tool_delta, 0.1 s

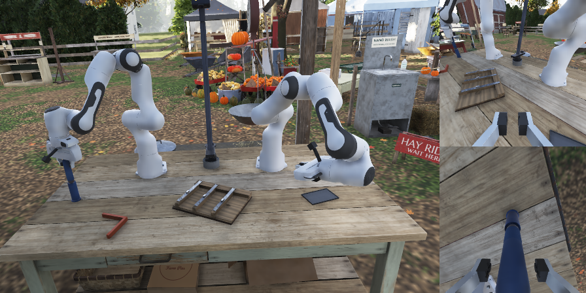R -787 594 1318, -1 100 -1, -91 0 41, 56. L 308 558 1110, -64 19 74, 76 0 65, 14. Camera 798, -2 38 93, 100 5 0

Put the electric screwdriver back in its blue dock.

R500500469500500500500 L500500500500500500500
